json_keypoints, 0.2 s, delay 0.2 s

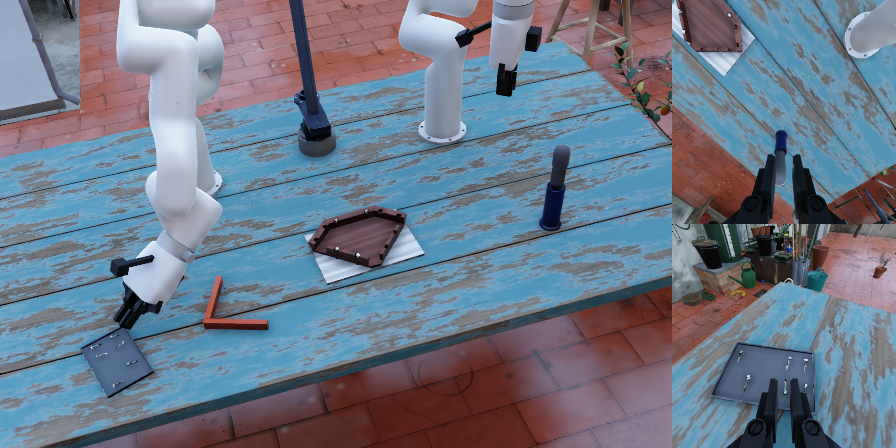R 510 -511 71, 38 -74 -56, -88 -47 3, 12. L 390 328 338, 1 0 -100, -76 65 0, 17. Camera 1536 -289 1113, -73 15 -67, 27 96 -7
{"right": {"points": [464.0, -422.0, 137.6, 523.7, -503.0, 70.3, 495.4, -518.3, 71.3]}, "left": {"points": [389.1, 327.8, 458.1, 375.7, 340.4, 338.1, 403.9, 316.0, 338.2]}}

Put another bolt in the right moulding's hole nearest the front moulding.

{"right": {"points": [468.3, -433.2, 107.3, 528.5, -518.3, 45.6, 499.6, -532.5, 45.5]}, "left": {"points": [389.3, 327.9, 457.9, 375.8, 340.5, 337.8, 404.0, 316.1, 337.9]}}
